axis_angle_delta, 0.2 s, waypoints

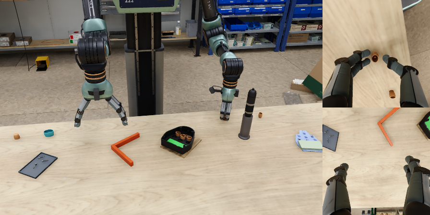R 592 -198 213, 0 0 -100, 0 100 0, 126, tips 0 -75 146, 12 74 147, -12 74 147. L 335 323 26, 0 0 -100, -91 42 0, 28, tips 0 24 146, 12 -21 147, -12 -21 147. Base. Camera 1356 -115 720, -84 12 -52, 14 99 0

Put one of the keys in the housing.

right position: 0.0 0.0 0.0
left position: 0.0 0.0 0.0; rotation: -0.32 -0.63 0.70 0.1; gripper: 2.3; thumb: 0.0 -0.4 0.0; index: 0.0 0.3 0.0; middle: 0.0 0.3 0.0
